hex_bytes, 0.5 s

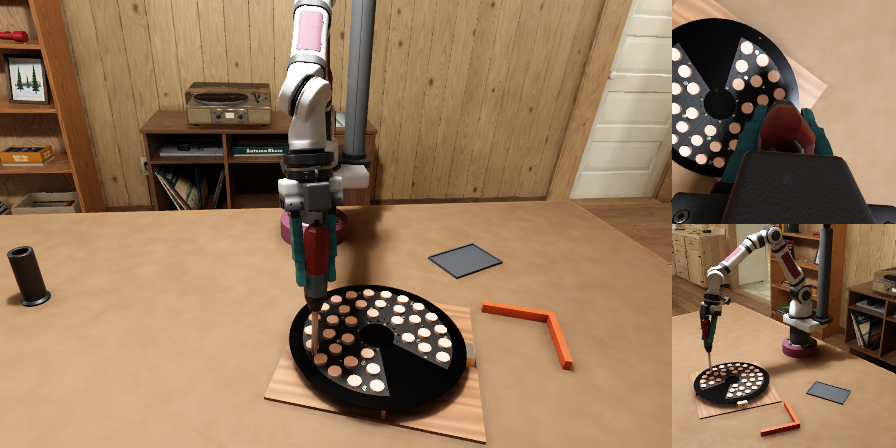R -13 340 503, 9 96 -26, -95 0 -33, 32. Camera 520, 2 46 89, 100 -4 0

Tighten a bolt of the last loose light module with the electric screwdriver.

8147FA7D08058017F8C09
